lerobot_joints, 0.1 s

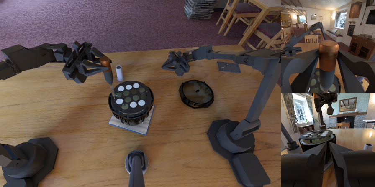R joints 14 22 102 84 93 57, 392 -176 206, -35 93 -6, 94 35 -2, 5. L joints 40 -7 105 88 67 84, 243 69 376, -30 -95 -8, -95 30 1, 31. Head -6 54. Camera -87 -8 659, 59 -6 -81, -10 -99 0
{"right_j1.pos": 14.4, "right_j2.pos": 21.9, "right_j3.pos": 101.7, "right_j4.pos": 83.8, "right_j5.pos": 93.4, "right_j6.pos": 57.3, "right_grip.pos": 8, "left_j1.pos": 40.3, "left_j2.pos": -6.9, "left_j3.pos": 104.6, "left_j4.pos": 88.2, "left_j5.pos": 66.9, "left_j6.pos": 83.9, "left_grip.pos": 46, "pan.pos": -5.9, "tilt.pos": 53.9}

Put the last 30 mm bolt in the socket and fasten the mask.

{"right_j1.pos": 14.4, "right_j2.pos": 21.9, "right_j3.pos": 101.7, "right_j4.pos": 83.8, "right_j5.pos": 93.4, "right_j6.pos": 57.3, "right_grip.pos": 8, "left_j1.pos": 40.4, "left_j2.pos": -6.8, "left_j3.pos": 104.6, "left_j4.pos": 88.2, "left_j5.pos": 66.9, "left_j6.pos": 83.9, "left_grip.pos": 39, "pan.pos": -5.9, "tilt.pos": 53.9}
